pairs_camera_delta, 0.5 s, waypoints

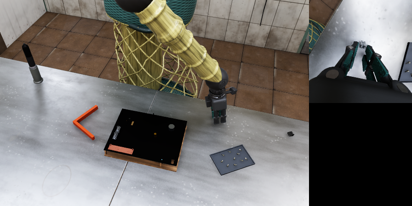R 278 61 1278, 19 66 72, 9 72 -69, 23. Base. Camera 1762, 0 -69 -73

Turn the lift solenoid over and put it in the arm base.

position x=+0 y=+6 z=+5 | base forward=+0 left=+0 turn_left=+0.0
